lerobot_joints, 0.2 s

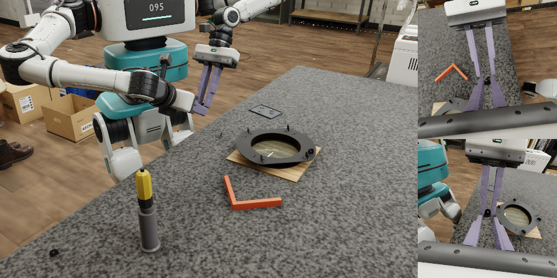R joints 78 40 -87 90 -44 67 -81, 412 -19 950, -35 75 -56, 91 42 0, 29. L joints 108 40 -109 130 -103 46 31, 395 13 958, 26 -49 -83, -90 -44 -2, 17. Torso joints 352. Base. Camera 1240 -520 1400, -73 48 -49, 55 84 0
{"right_j1.pos": 78.0, "right_j2.pos": 40.4, "right_j3.pos": -87.5, "right_j4.pos": 89.7, "right_j5.pos": -43.9, "right_j6.pos": 66.7, "right_j7.pos": -80.7, "right_grip.pos": 23, "left_j1.pos": 107.6, "left_j2.pos": 40.5, "left_j3.pos": -109.2, "left_j4.pos": 129.8, "left_j5.pos": -103.2, "left_j6.pos": 46.0, "left_j7.pos": 31.1, "left_grip.pos": 14, "t1.pos": 352.3, "forward.pos": 0.0, "left.pos": 0.0, "turn_left.pos": 0.0}

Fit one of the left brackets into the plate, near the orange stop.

{"right_j1.pos": 78.4, "right_j2.pos": 40.9, "right_j3.pos": -87.0, "right_j4.pos": 89.0, "right_j5.pos": -43.5, "right_j6.pos": 68.1, "right_j7.pos": -81.1, "right_grip.pos": 23, "left_j1.pos": 107.6, "left_j2.pos": 40.5, "left_j3.pos": -109.2, "left_j4.pos": 129.8, "left_j5.pos": -103.2, "left_j6.pos": 46.0, "left_j7.pos": 31.1, "left_grip.pos": 11, "t1.pos": 352.3, "forward.pos": 0.0, "left.pos": 0.0, "turn_left.pos": 0.0}
